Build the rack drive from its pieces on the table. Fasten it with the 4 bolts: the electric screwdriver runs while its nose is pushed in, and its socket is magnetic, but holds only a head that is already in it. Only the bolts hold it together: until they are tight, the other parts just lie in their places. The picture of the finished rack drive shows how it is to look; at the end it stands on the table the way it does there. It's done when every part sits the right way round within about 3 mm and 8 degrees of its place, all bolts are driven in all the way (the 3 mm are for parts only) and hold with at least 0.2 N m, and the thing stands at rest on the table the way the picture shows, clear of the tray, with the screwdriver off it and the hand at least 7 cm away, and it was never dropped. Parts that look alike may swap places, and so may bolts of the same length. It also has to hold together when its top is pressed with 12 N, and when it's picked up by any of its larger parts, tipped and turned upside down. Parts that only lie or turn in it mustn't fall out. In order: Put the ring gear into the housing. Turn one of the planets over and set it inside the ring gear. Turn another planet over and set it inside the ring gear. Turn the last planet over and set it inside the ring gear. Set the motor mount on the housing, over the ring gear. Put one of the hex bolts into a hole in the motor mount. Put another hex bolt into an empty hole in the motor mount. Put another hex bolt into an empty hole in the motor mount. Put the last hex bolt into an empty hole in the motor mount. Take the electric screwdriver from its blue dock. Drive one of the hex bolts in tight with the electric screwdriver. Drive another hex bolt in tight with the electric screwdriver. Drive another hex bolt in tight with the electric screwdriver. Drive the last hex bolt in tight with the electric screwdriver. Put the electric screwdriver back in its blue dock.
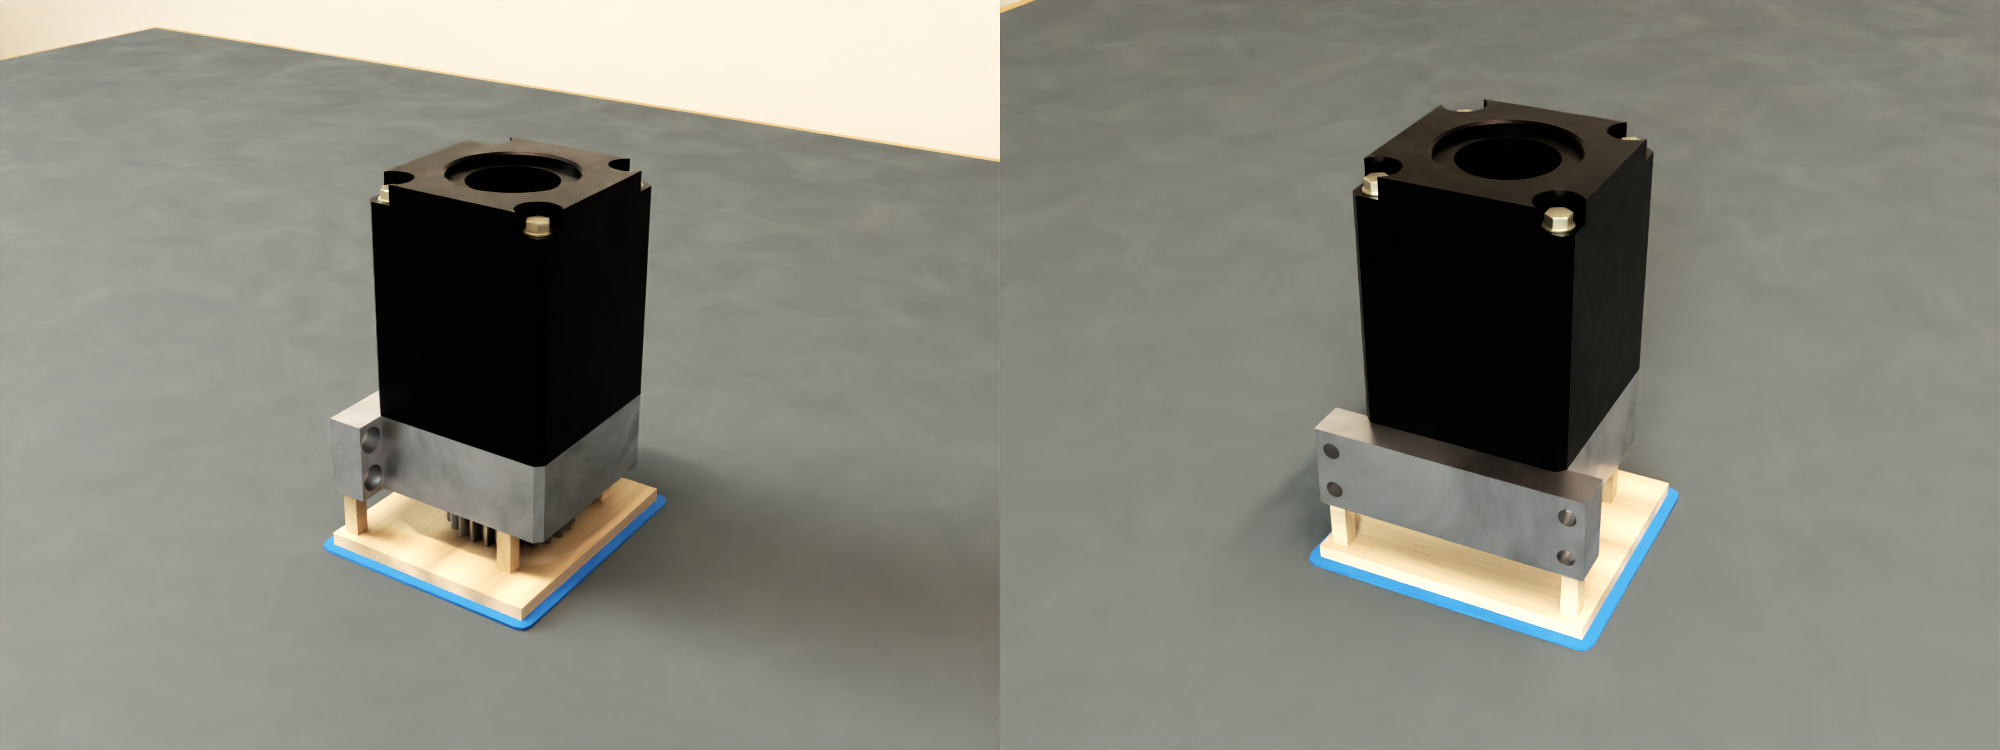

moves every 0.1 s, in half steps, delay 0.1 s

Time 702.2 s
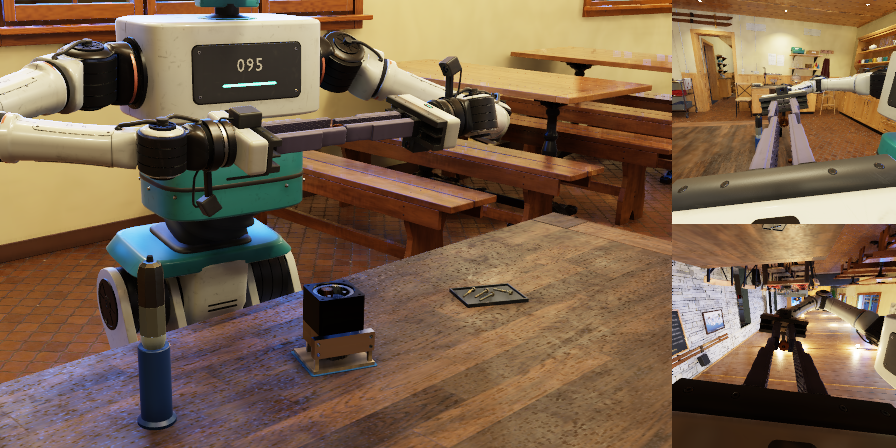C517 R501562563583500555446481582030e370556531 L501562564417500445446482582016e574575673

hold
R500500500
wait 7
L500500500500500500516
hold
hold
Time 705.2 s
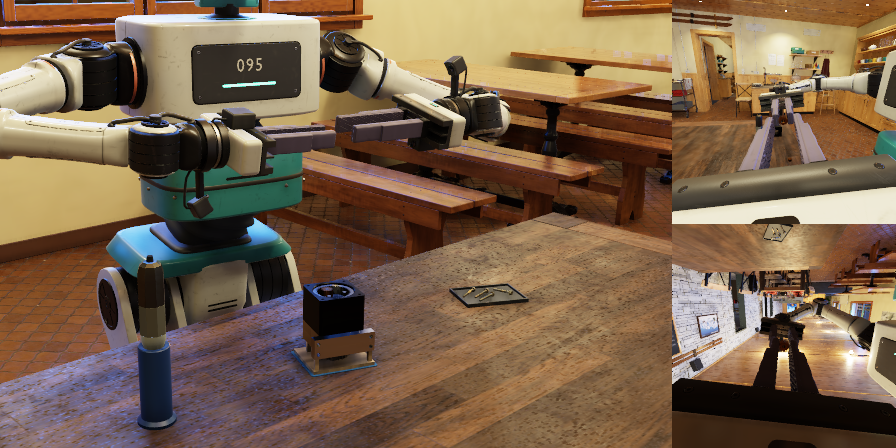C517 R497565560578511561440490579016e372552530 L505562567417500445445482582032e574573679

R509562482443462519500 L549500532500500500503
R509564482438462519500e587444481 L538500526500500500495
R510564480438464519500 L526500519
R511562478438464519500 L514500511
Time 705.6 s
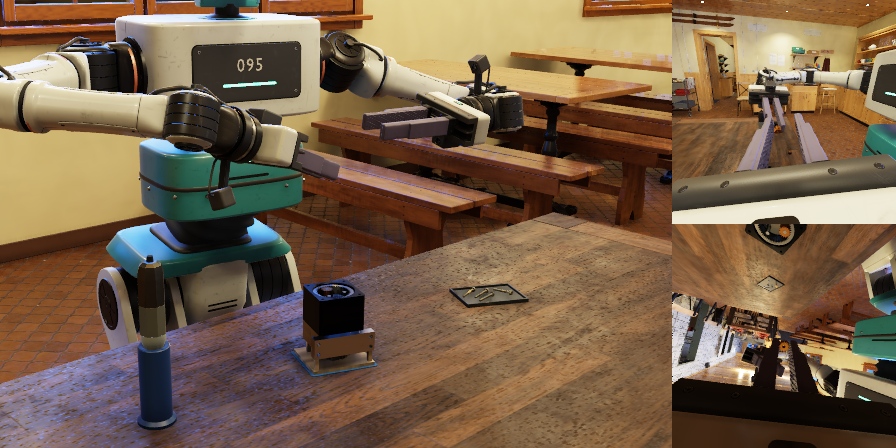C517 R499579555555549568419510558016e391541525 L515562574417500444445482582035e574570686

R511560476438462519500 L505500504500500500505
R510558473438462519500
R510558473438462519500 L500500500
R512556471440462517500e586452522
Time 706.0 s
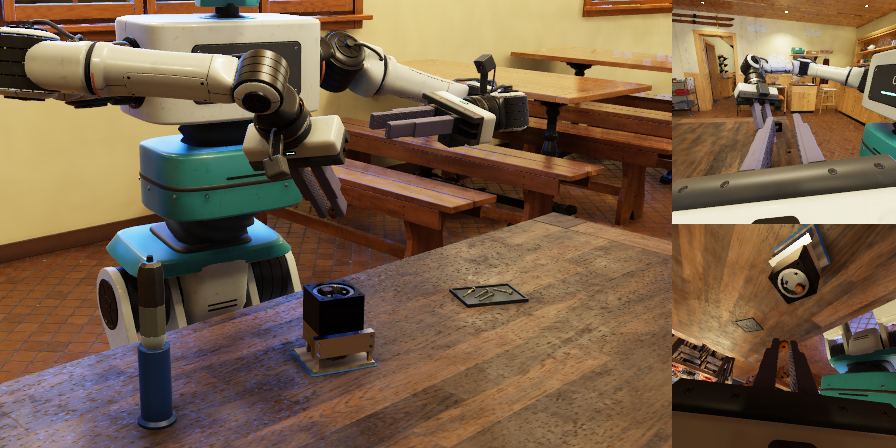C517 R501592550528583549405517525016e411531527 L516562575417500444445482582030e574570686

R511554468440462517500
R511556468442466517500
R512556471448468516500
R510548480464476511500
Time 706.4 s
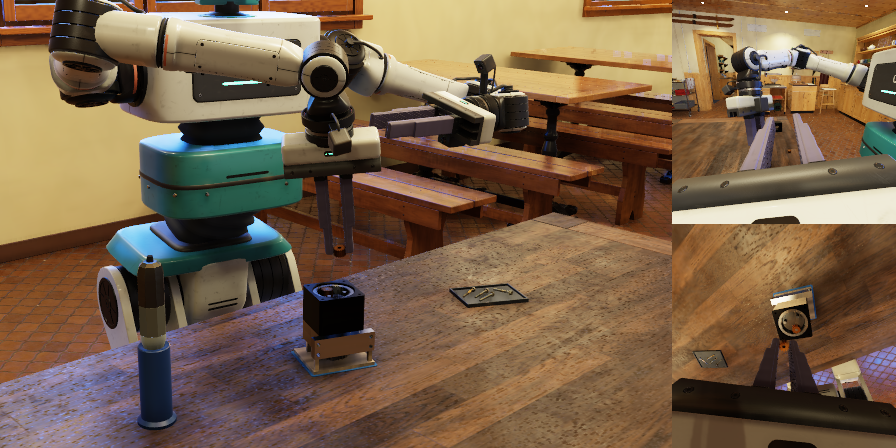C517 R503604543506599513400507493016e428524533 L516562575417500444445482582030e574570686

R506538489481488506500
R501524496492496501500
hold
hold
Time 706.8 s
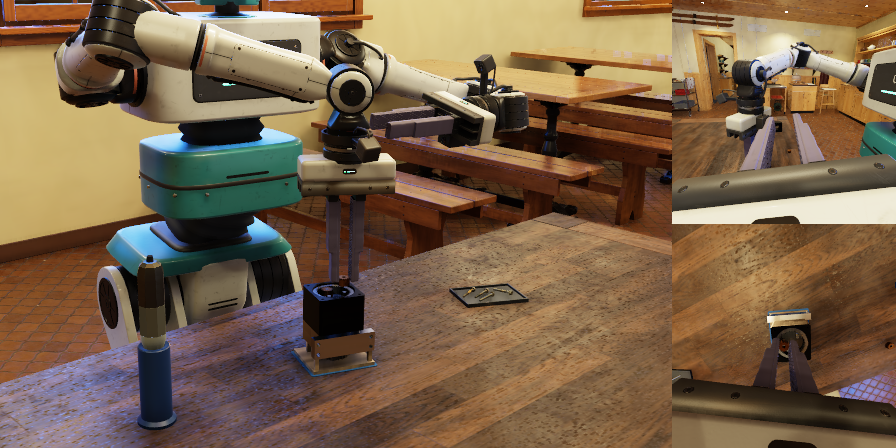C517 R504611540501600500401501483016e432525534 L516562574417500444445482582030e574569686

hold
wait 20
R500502500
R500504500500502500500
R500504500
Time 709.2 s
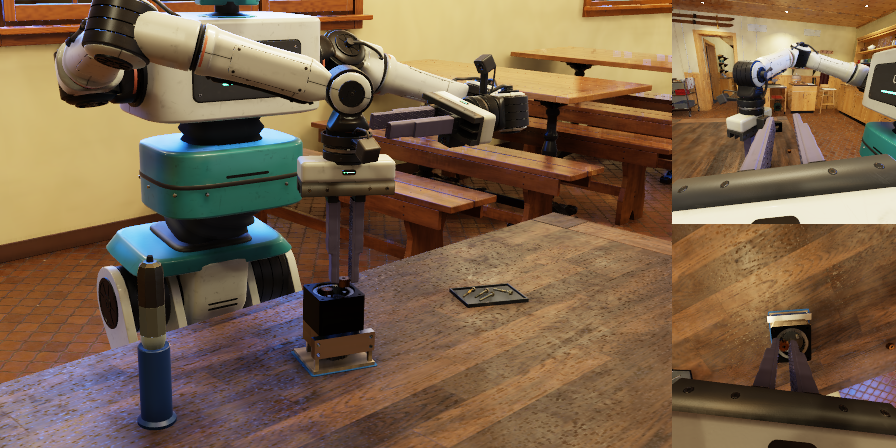C517 R504611541501600500401501484016e432525534 L516562575417500444445482582030e574569686

R500504500500502500500
R500504500
R500504500
R500504500
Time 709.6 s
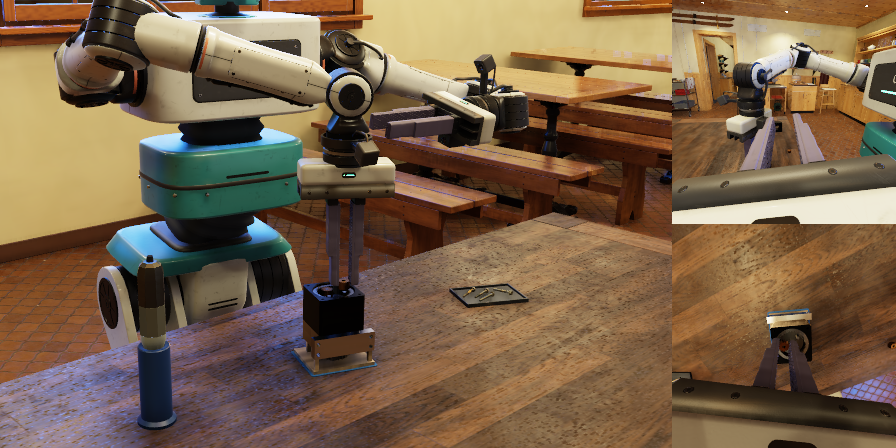C517 R504612541501600500401501485016e432525534 L516562575417500444445482582030e574569686

R500506500
R500506500
R500504500
R500502500500496500500
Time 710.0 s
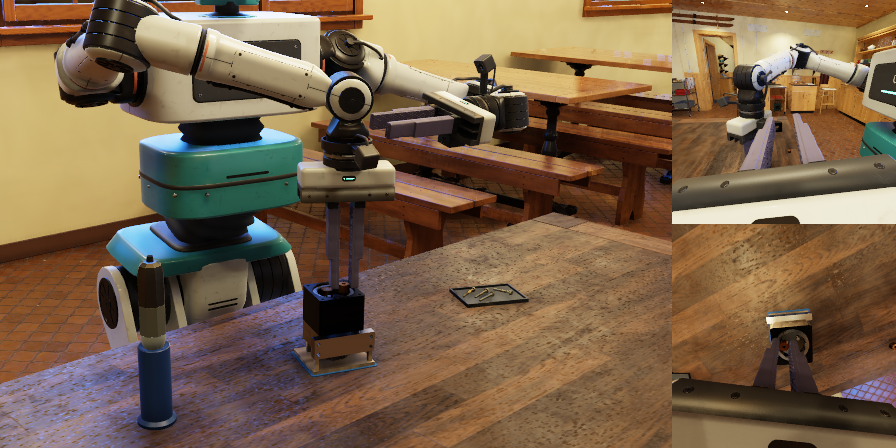C517 R505613541501600500401501485016e432526534 L516562575417500444445482582030e574569686

R502502501500492500500
R502502501500486500500
R503502500500480500500
R503502500500494500500
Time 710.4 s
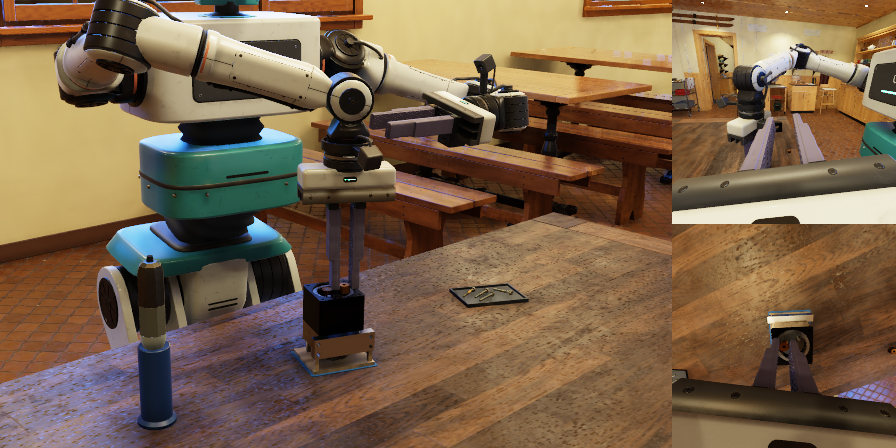C517 R505614541501600500403501477016e432527534 L516562575417500444445482582030e574569686

R502502501500516500500e504492505
R502500501500530500500
R503498500500534500500
R503500500501516498500
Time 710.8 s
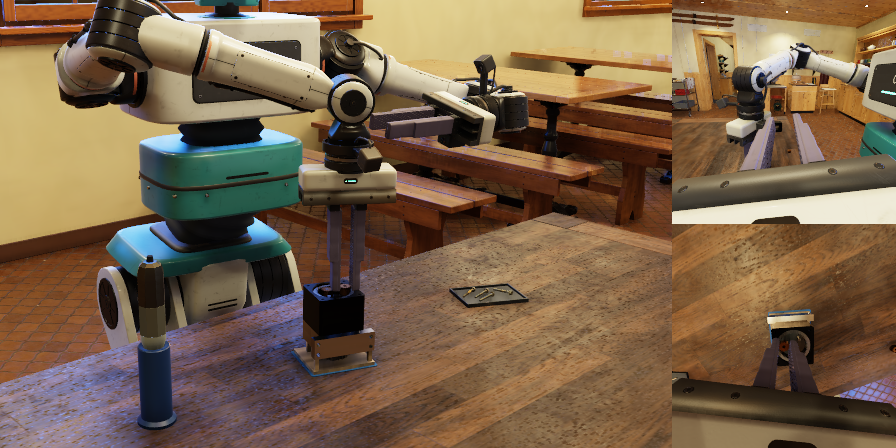C517 R505614541500600500401500489016e433525535 L516562575417500444445482582030e574570686

R503500500500490497500
R503500500500474497500
R501502498500472500500
R500502500500488500500
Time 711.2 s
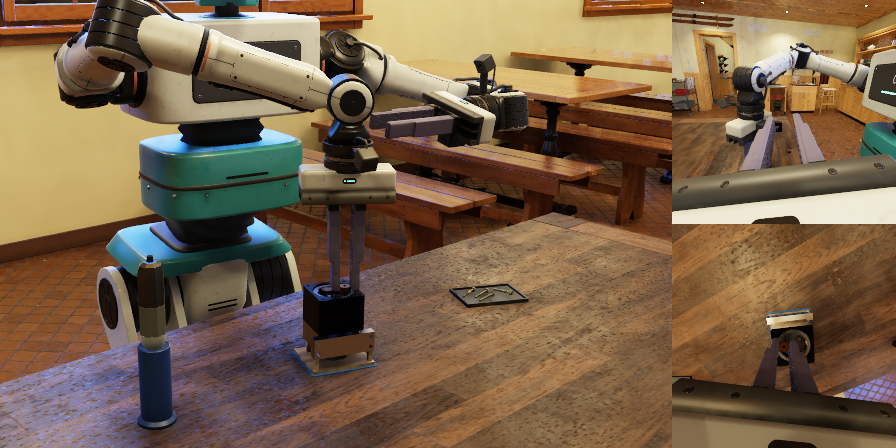C517 R505614541501600500402501482016e433526534 L516562575417500444445482582030e574570686

R500502500500506500500
R500502500500510500500
R500502500500508500500
hold
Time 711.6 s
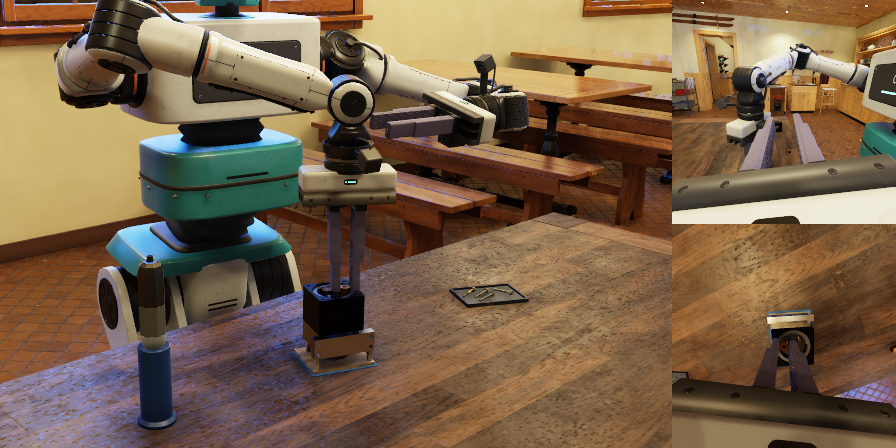C517 R505614541501600500401501484016e433526534 L516562575417500444445482582030e574570686

hold
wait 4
R501500498500500500515
hold
hold
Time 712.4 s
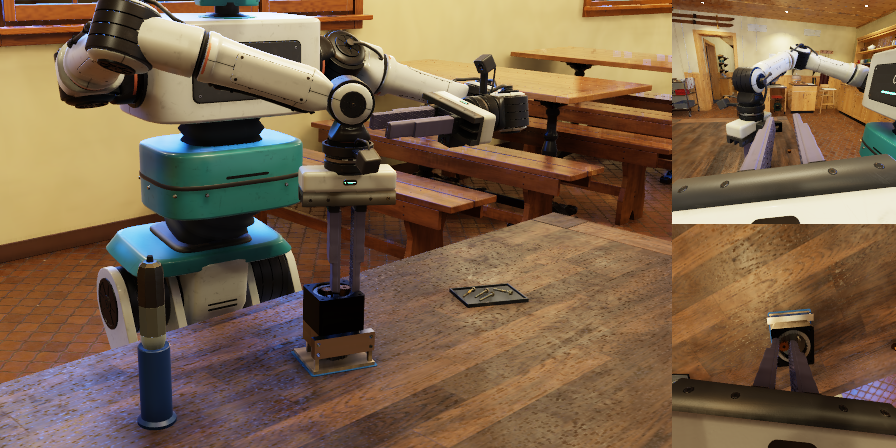C517 R505614541501600500401501485016e433526534 L516562575417500444445482582030e574570686

hold
hold
hold
hold
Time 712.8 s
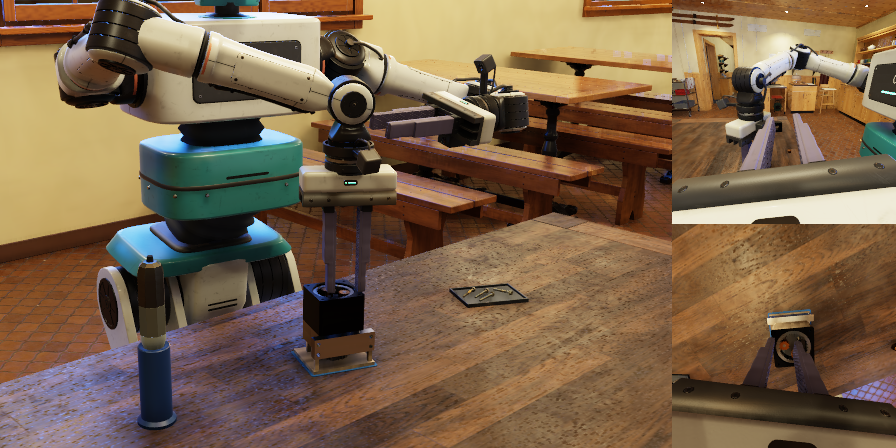C517 R505614541501600500401501485031e433526534 L516562575417500444445482582030e574570686

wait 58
R499498502
R497484500500502500500
R490470497500506500500
R460466493500522500500
R428472489500538500500
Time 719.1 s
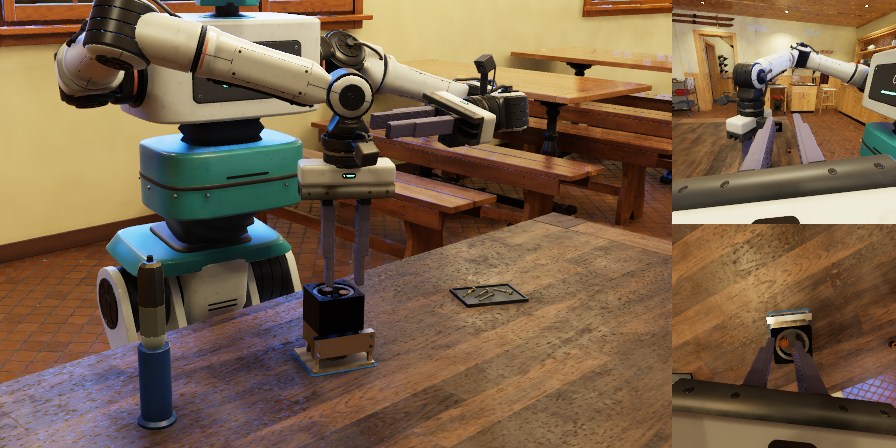C517 R503610540501600500401501489031e428523533 L516562575417500444445482582030e574570686

R406484485500548500500e412466484
R399496481502552501500
R398506483502554501500
R396516485502556501500
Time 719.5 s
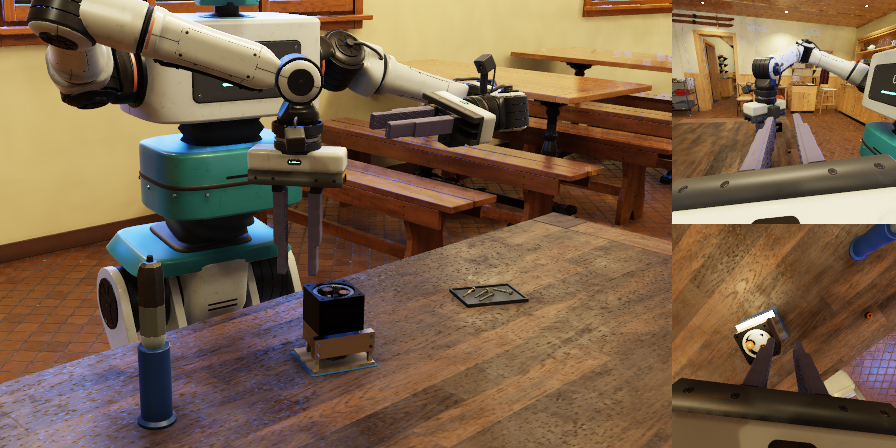C517 R483607537501600500403501525031e408518530 L516562575417500444445482582030e574570686

R399528484502558501500e411498498
R402538484500558503500
R406546485500556503500e412538494
R409552484500556500500e405566493
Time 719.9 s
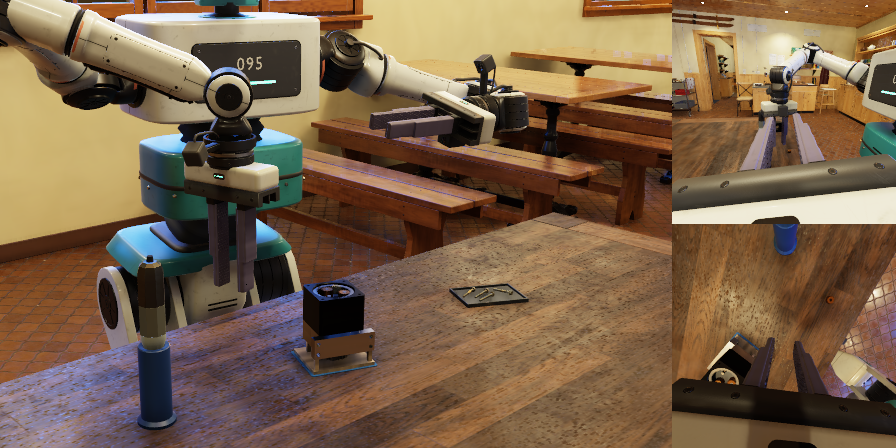C517 R461614534501600499423501564031e388521530 L516562575417500444445482582030e574570686

R411558485500554500500e407572500
R415556486500552503500e417566510
R427556487500546503500e430562517
R440554490499538502500
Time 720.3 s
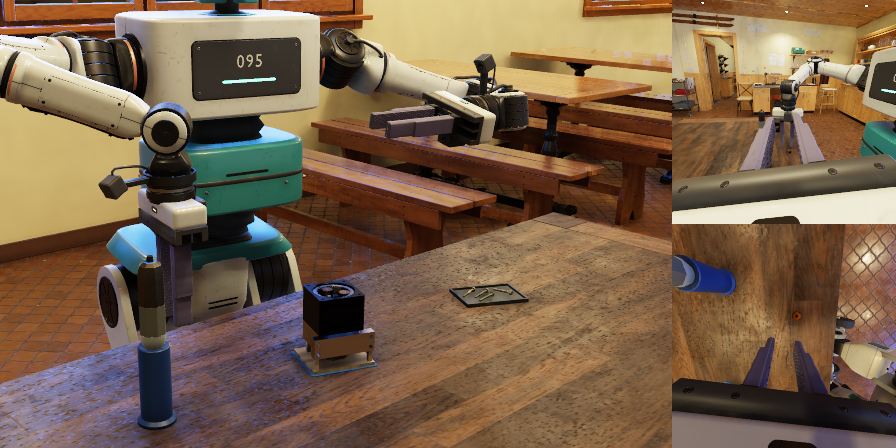C517 R441626531500600500454500589031e369536532 L516562575417500444445482582030e574570686

R462546494499524502500
R481536496499512502500 L500498500
R494520498
R498506499
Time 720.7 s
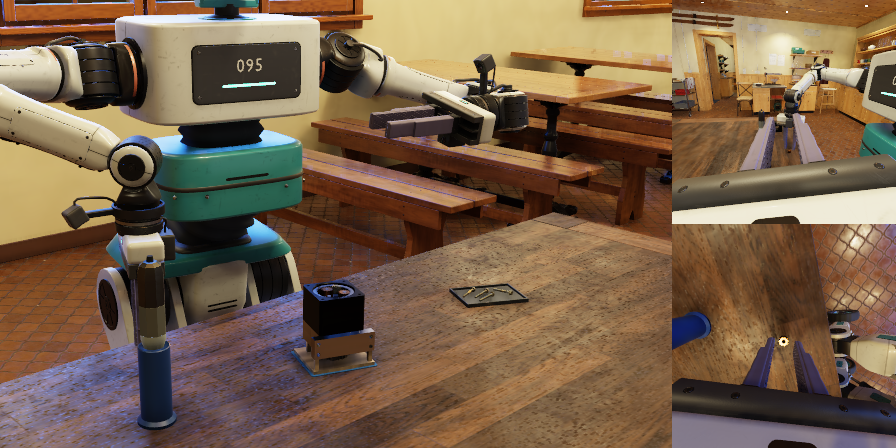C517 R434636530499600499469501595031e365540533 L516562574417500444445482582030e574570686

hold
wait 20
R500502500
R500508500
R500512500
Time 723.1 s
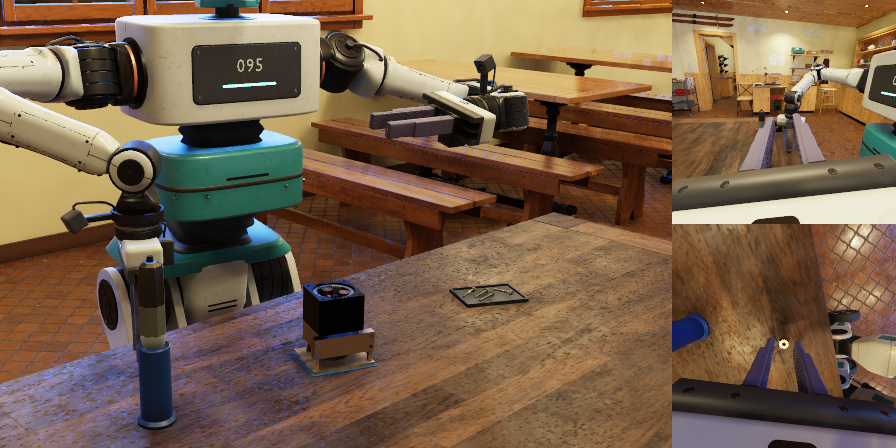C517 R434636530499600499469501595031e365540533 L516562574417500444445482582030e574570686

R500510500
R502508501
R502508501
R500506500
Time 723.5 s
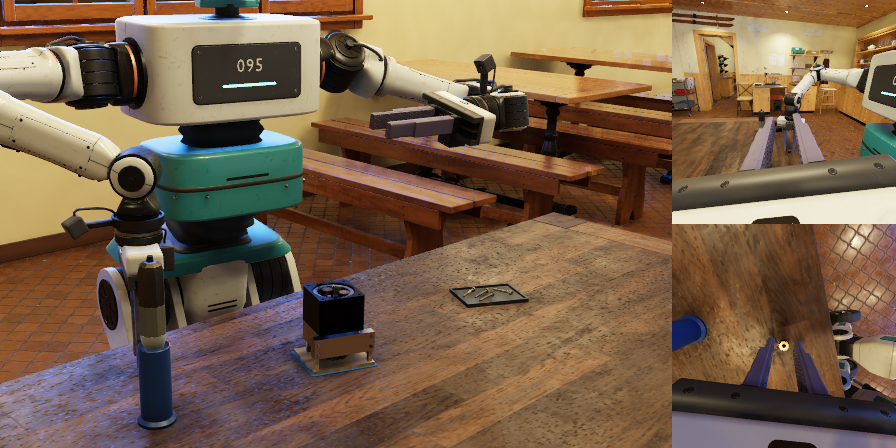C517 R434638530499600499469501595031e366541533 L516562574417500444445482582030e574570686

hold
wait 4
R500500500500500500469
hold
hold
